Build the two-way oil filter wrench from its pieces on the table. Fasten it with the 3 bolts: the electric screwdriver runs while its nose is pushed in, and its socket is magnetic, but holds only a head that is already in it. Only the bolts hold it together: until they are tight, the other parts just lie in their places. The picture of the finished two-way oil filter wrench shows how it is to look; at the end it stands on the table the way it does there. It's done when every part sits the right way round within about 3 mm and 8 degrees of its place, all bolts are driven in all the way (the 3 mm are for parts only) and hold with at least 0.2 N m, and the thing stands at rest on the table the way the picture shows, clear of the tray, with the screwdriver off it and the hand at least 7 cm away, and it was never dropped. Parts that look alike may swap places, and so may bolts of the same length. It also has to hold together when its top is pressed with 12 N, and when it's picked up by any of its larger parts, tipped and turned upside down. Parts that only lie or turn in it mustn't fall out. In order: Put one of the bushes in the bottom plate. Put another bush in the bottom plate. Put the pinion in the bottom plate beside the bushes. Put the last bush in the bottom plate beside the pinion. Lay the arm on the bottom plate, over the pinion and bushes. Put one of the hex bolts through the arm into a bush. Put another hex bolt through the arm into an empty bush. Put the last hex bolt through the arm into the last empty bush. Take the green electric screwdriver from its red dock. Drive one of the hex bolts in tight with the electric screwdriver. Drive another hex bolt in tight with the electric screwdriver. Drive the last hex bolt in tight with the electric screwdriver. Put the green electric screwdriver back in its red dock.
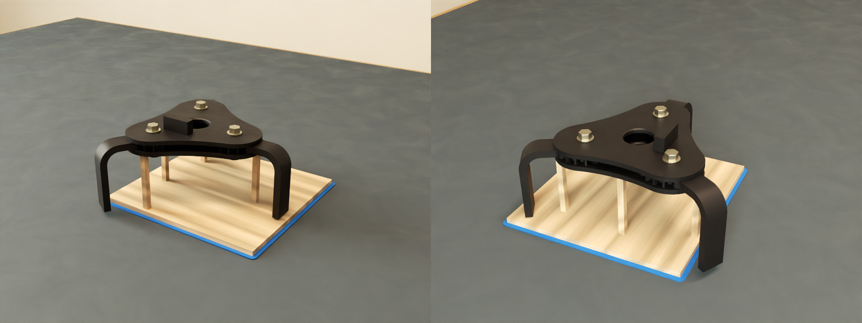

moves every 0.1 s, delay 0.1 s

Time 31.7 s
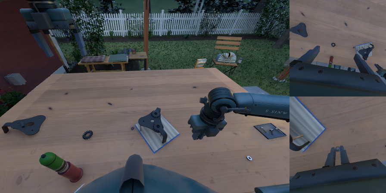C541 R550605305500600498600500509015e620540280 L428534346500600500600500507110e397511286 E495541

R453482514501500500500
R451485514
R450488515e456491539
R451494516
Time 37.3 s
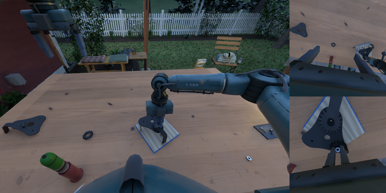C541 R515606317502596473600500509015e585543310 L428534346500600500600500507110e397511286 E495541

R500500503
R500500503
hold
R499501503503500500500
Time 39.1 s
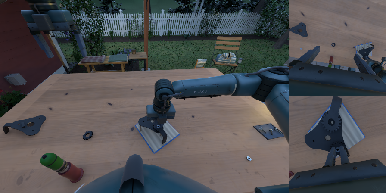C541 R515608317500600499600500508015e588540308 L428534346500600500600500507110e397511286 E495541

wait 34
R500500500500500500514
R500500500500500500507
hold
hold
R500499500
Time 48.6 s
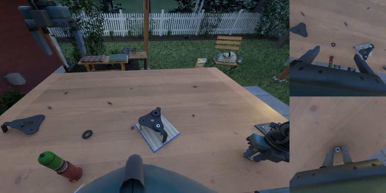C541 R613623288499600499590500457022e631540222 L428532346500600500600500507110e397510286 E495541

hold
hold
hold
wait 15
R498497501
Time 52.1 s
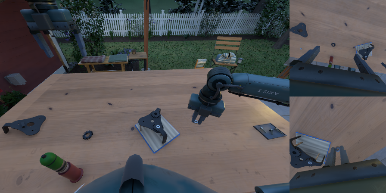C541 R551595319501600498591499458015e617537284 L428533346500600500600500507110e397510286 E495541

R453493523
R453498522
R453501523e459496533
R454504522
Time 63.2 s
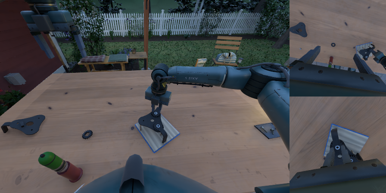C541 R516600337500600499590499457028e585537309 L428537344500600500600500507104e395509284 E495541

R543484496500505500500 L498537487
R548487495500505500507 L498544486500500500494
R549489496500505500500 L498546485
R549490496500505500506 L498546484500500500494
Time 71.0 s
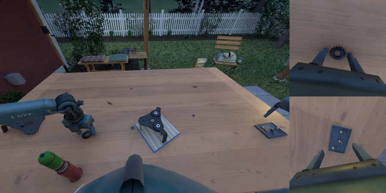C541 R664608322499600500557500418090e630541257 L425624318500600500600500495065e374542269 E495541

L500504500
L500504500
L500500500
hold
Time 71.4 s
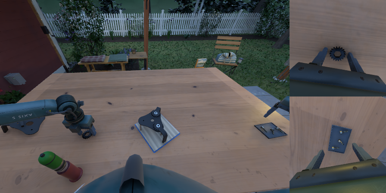C541 R664608322499600500557500418090e630541257 L425624318500600500600500495065e374543269 E495541

hold
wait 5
L500499500
L500499500500500500495
hold
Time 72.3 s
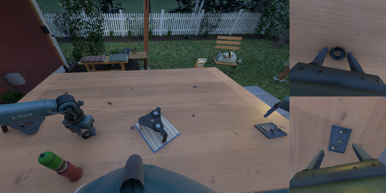C541 R664608322500600500557500418090e630541257 L425624318500600500600500495065e374543269 E495541

hold
hold
L500500500500500500460
L500500500500500500460
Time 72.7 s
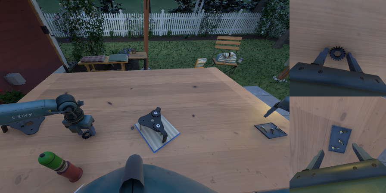C541 R664608322499600500557500418090e630541257 L425624318500600500600500495055e374542269 E495541

L500500500500500500460
L500500500500500500490
L500500500500500500490
L500500500500500500490
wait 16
L501497500
L505487500
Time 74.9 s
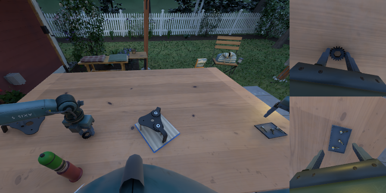C541 R664608322500600500557500418090e630541257 L425624318500600500600500495048e374542269 E495541

L513477502
L525472504500501500500
L536471505
L541473504500501500500
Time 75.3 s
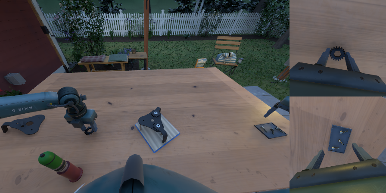C541 R664608322500600500557500418090e630541257 L435613319500600500600500494048e378539274 E495541

L542475505
L544477506500501500500e526488528
Re500500500 L545480507500502500500
L546482506e531491528
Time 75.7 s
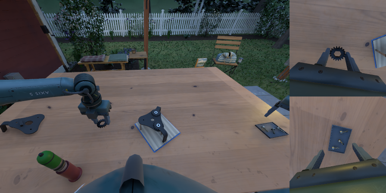C541 R664606322500600500557500418090e630540257 L451602321500600501600500493048e386533283 E495541

L547483506500501499500
L547488505500501499500
L548487506
L549488506501501500500
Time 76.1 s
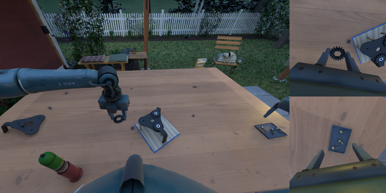C541 R664609322500600500557500418090e630541257 L471598323500600500600500491048e400533295 E495541

L548490506500502500500
L549493506e544495515
L549497506500501499500
L547502506501501500500
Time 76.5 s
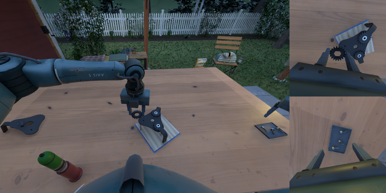C541 R664607322500600500557500418090e630541257 L495593326500600500599500489048e424529304 E495541

L541507505
L528514503500501499500
L514515502500501499500
L505509501
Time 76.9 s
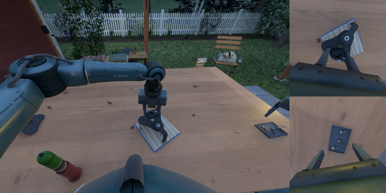C541 R664607322500600500557500418090e630541257 L507597327500600500599500488048e435532306 E495541

hold
hold
hold
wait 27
L500504501504500503500
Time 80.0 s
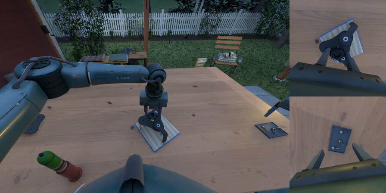C541 R664607322500600500557500418090e630541257 L508598327500600500599500487048e437533306 E495541

L500509503509500506500
L501511502510500506500
L501510502508500505500
L500508501505500503500
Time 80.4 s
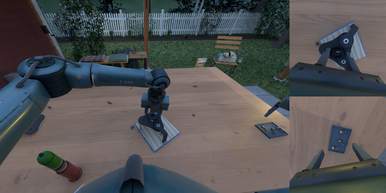C541 R664607322499600500557500418090e630541257 L508601328494599510599507488048e440532306 E495541

L500505501
L500503500
L500502500
L500502499
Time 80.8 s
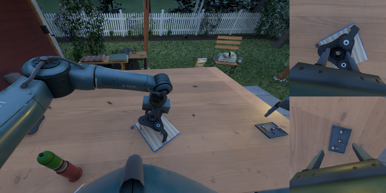C541 R664607322500600500557500418090e630541257 L508604329491599515599510488048e441532306 E495541

L501501498500499500500
L501500498
L501500498
L501500498500499500500
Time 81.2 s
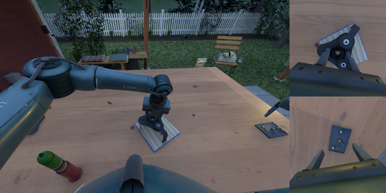C541 R664607322499600500557500418090e630541257 L509604328491599514599510489048e442533306 E495541

L501500498
L501500498497499498500
L501501498493500495500
L501501498490500494500
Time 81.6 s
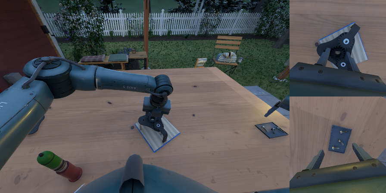C541 R664607322499600500557500418090e630541257 L509604327493599512599508491048e440534306 E495541

L501501498490500494500
L501500499493500495500
L500500500
hold
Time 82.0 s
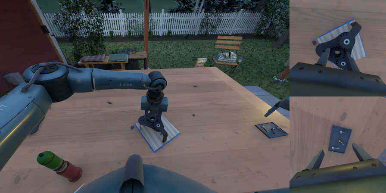C541 R664607322500600500557500418090e630541256 L509605327500600501600501490048e438537306 E495541

L499500501500501500500
L500501501
L500502501500501500500
L500502500
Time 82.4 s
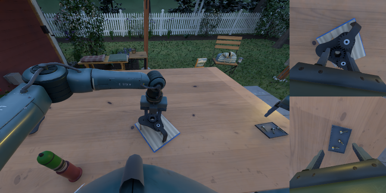C541 R664607322500600500557500418090e630541257 L509605328500600500599500489048e438537307 E495541

L500502500500501500500
hold
hold
hold
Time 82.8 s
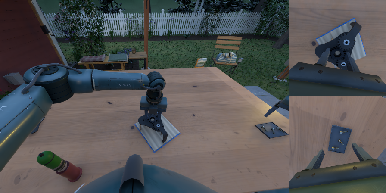C541 R664607322500600500557500418090e630541257 L509606328500600500599500488048e438537307 E495541

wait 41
L500500500500500500515
L500500500500500500505
hold
hold
L500498500
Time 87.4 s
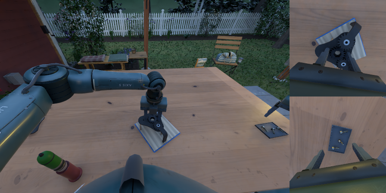C541 R664607322500600500557500418090e630541257 L509606328500600500599500488053e438537307 E495541

L499489499
L495479498500499500500
L479479494500496500500
L463484490500493500496
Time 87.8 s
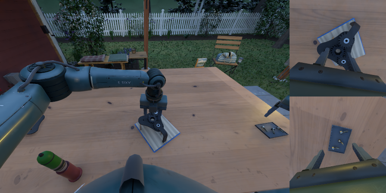C541 R664607322499600500557500418090e630541257 L507600327500600500599500489053e433534306 E495541

L453488487500492500500
L451490486500492500496e452488487
L451492485500491500500
L451493485499491500500
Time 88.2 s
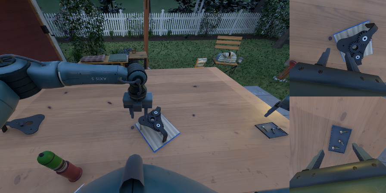C541 R664608322499600500557500418090e630541257 L487596322501600501600499501048e412530301 E495541

L450494485499491501500
L451495485499491501496
L450497484500491501500
L449499485500491500500
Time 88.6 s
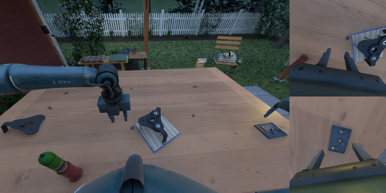C541 R664608322499600500557500418090e630541257 L469594316500600501599500513044e398529293 E495541

L449499485499491500500
L450500485499491501496e464501459
L451501486500492501500
L450501486500492500500
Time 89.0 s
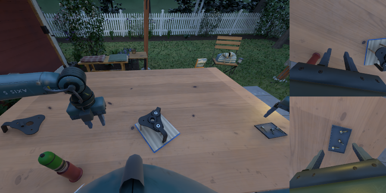C541 R664608322499600500557500418090e630541257 L447593310500600501597500526040e380530276 E495541

L450502486500491500500
L449503485499491501496
L450503486499491501500e483507452
L450503486500491500500
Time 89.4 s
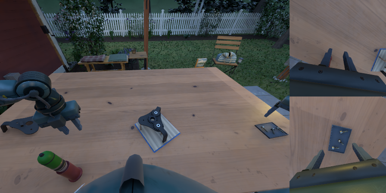C541 R664607322499600500557500418090e630541257 L425593304500600501592500538036e368533255 E495541

L451503485500492500500
L450504484500491501497
L450505485500491501507
L450506485500491501500
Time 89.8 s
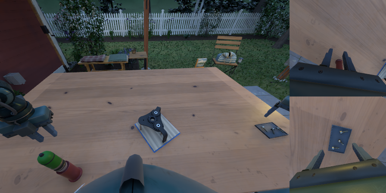C541 R664607322499600500557500418090e630541257 L401595297500600501586500552033e363539229 E495541

L451507485500491500500
L450507485499491500500
L451508486499491501500
L452510486500492501503
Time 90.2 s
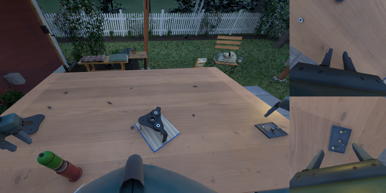C541 R664607322499600500557500418090e630541257 L382598291500600501579499561033e364542218 E495541

L452512485500492501500
L451513485500491500495
L452515486500491500500
L453516486500491501500e502503494
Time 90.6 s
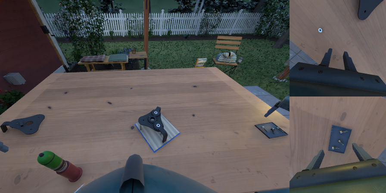C541 R664607322499600500557500418090e630541257 L361602285500600500571500571033e366542210 E495541

L455518487500492501500
L461519489500493501500
L475521493500495501500
L488521497
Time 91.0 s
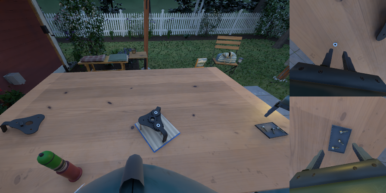C541 R664607322499600500557500418090e630541257 L341611279500600500561500579031e366542210 E495541

L497513500
L500505500
hold
hold
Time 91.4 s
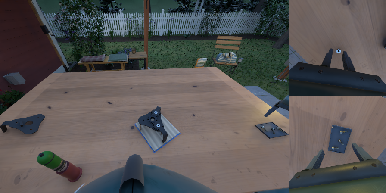C541 R664607322499600500557500418090e630541257 L339616278499600500560500580031e365542211 E495541

hold
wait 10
L501500500500500500503
L503506500
L506514500500500499492
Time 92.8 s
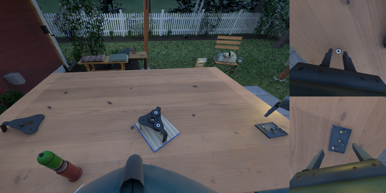C541 R664607322500600500557500418090e630541257 L340616279499600500560500580034e366542211 E495541

L506517500
L503514500
L500508499
hold
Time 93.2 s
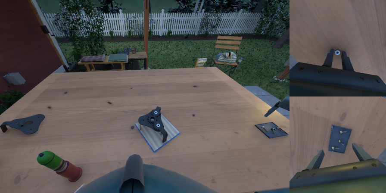C541 R664607322500600500557500418090e630541257 L341622278500600500560500580025e365542212 E495541

hold
L500500500500500501497
hold
hold
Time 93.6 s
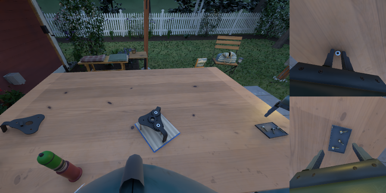C541 R664607322500600500557500418090e630541257 L341623278499600500560500580022e365542212 E495541

hold
L500499500500500500478
hold
L500500500
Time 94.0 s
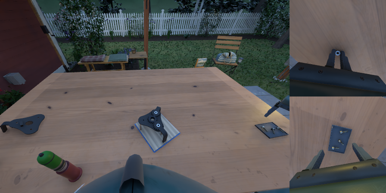C541 R664607322500600500557500418090e630541257 L341622278499600500560500580016e365542212 E495541

hold
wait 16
L504494501
L510484504500499500500
L522478508500497500500e502504494
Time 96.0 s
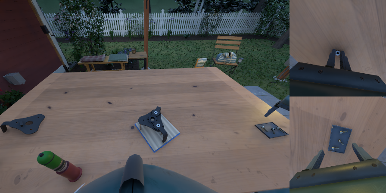C541 R664607322500600500557500418090e630541257 L342622279499600500560500580015e365542211 E495541

L536478512500496499500
L544480514500496499500
L546480514500495500500
L547481514500495500500
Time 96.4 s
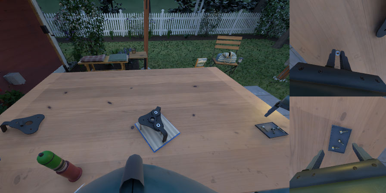C541 R664607322500600500557500418090e630541257 L358611284499600501555500583015e366542211 E495541

L547482515500495499500
L548484516500495499500
L548486515500495499500
L549487515500496500500
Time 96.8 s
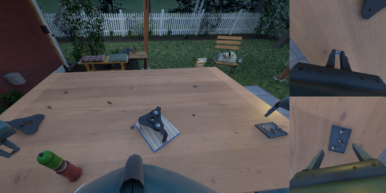C541 R664607322500600500557500418090e630541257 L376604290499600501550500587015e364541216 E495541

L549488516500496500500
L549490516500495499500e498490538
L549491516500495499500
L550492516500495499500e503487545
